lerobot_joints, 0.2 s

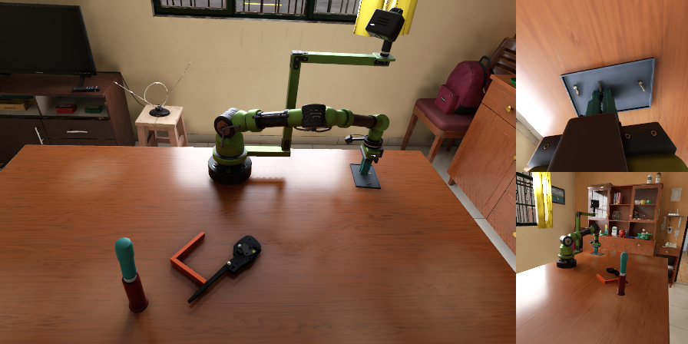R joints -59 68 60 71 -83 85 10, 8 536 16, 0 0 -100, 99 -11 0, 8. Camera 1037 26 797, -79 7 -61, 4 100 5
{"j1.pos": -58.8, "j2.pos": 68.1, "j3.pos": 60.2, "j4.pos": 71.3, "j5.pos": -82.8, "j6.pos": 84.9, "j7.pos": 10.4, "grip.pos": 9}

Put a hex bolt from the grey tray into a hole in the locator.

{"j1.pos": -58.7, "j2.pos": 67.8, "j3.pos": 60.3, "j4.pos": 71.3, "j5.pos": -82.6, "j6.pos": 85.2, "j7.pos": 10.2, "grip.pos": 0}
